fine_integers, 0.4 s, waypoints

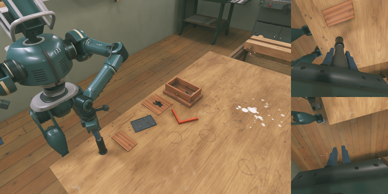R 371 -331 376, 0 0 -100, 100 0 0, 15. L 434 -2 166, 2 5 -100, 87 -49 -1, 35. Base. Camera 1057 -239 905, -55 53 -65, 72 69 -5
37124,-33053,37579,22222,22150,45,1461,43353,-159,16620,-26851,-15728,-612,3537,0,0,0

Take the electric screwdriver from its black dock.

37099,-33034,37587,22220,22148,49,1461,43344,-193,21608,-26860,-15721,-601,27,-3,12,0
